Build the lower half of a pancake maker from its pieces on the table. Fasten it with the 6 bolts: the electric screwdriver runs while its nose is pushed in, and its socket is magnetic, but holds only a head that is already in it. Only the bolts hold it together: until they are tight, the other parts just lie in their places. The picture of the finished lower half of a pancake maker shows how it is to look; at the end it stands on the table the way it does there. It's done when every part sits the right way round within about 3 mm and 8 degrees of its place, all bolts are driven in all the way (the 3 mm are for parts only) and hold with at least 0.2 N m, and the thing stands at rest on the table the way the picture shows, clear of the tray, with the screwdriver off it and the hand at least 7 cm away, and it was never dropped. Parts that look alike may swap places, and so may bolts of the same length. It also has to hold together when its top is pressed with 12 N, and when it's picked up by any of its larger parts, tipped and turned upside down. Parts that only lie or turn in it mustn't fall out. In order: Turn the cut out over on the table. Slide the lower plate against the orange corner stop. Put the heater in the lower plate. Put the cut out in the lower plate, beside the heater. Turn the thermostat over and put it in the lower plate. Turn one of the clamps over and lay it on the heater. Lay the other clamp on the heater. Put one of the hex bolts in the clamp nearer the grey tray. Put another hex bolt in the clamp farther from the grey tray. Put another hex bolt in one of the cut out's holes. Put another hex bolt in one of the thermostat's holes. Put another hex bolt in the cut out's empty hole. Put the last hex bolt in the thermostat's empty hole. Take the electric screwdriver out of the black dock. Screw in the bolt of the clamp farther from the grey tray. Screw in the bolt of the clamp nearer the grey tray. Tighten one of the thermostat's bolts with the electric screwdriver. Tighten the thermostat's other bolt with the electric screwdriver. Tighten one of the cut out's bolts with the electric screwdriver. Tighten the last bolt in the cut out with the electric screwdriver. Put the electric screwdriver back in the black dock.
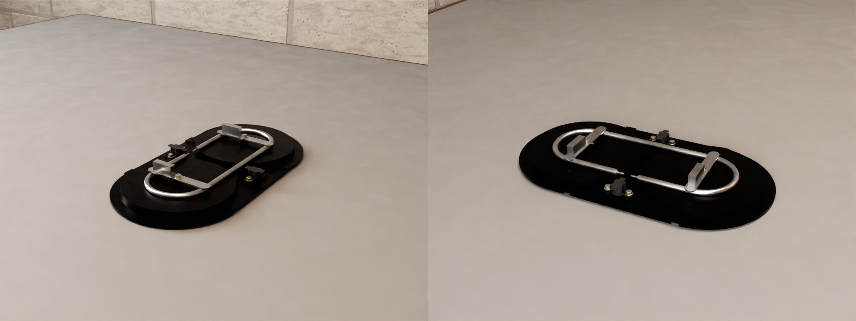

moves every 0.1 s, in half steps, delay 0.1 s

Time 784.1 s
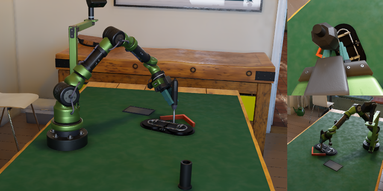C517 R540645706551576460437501422028e470563675

R500510496
hold
hold
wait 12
R501506497
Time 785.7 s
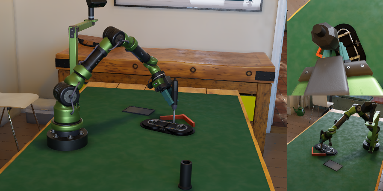C517 R540645706551576460437501422028e470563675

R503500496501502502500
R510496493504500509500
R517496490509500518500
R524498486514498524500
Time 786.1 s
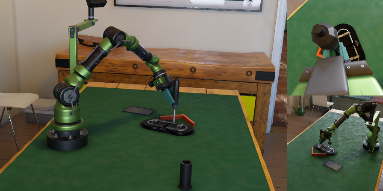C517 R541644706547580462437499422028e470563674

R530500484516498530500
R532502483517498532500
R530504484517498532500e545532468
R528502485515498526500
